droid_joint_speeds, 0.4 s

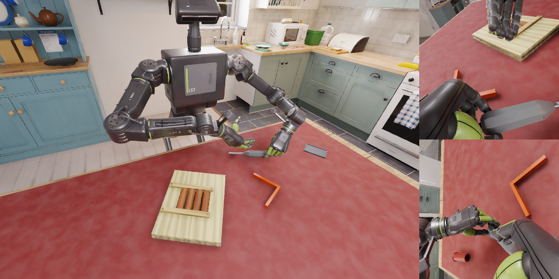R joints 68 36 -83 112 91 -34 103, 377 94 221, -45 89 -11, 66 25 -71, 96, tips 16 -12 123, 21 102 125, 4 106 126, -13 107 121, -28 104 102. L joints 25 52 -29 102 87 -71 -21, 416 213 77, -25 -20 -95, -62 79 0, 15, tips 15 -26 124, 15 -68 125, 7 -45 63, -10 -43 56, -22 -42 51. Torso joints 404. Base. Camera 946 -368 681, -72 37 -58, 43 90 3

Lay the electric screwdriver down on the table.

[0.00, 0.00, 0.00, 0.00, 0.00, 0.00, 0.00, 0.00, 0.000, 0.000, 0.000, 0.000, 0.000, 0.000, 0.000, 0.000, 0.000, 0.000, 0.000, 0.000, 0.000, 0.000, 0.000, -0.01, -0.12, -0.03, -0.32, 0.11, -0.01, -0.24, 1.00, 0.000, 0.000, 0.000, 0.000, 0.000, 0.000, 0.000, 0.000, 0.000, 0.000, 0.000, 0.000, 0.000, 0.000, 0.000, 0.000, 0.000, 0.000, 0.000]
